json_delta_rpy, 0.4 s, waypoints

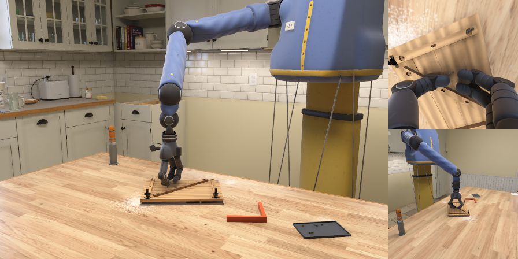R 840 -37 41, 0 0 -100, -83 -56 0, 12, tips 0 -18 158, 15 17 160, -15 16 160. Base. Camera 1505 1152 523, -54 -82 -19, -83 55 0

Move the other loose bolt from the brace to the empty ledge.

{"arm": {"position": {"x": 1.5, "y": -2.5, "z": -13.4}, "rotation": {"roll": 0.0, "pitch": -0.1, "yaw": 0.0}, "thumb": {"thumb_x": 0.0, "thumb_y": 0.1, "thumb_z": 0.0}, "index": {"index_x": 0.0, "index_y": 0.1, "index_z": -0.1}, "middle": {"middle_x": 0.0, "middle_y": 0.1, "middle_z": -0.1}}}
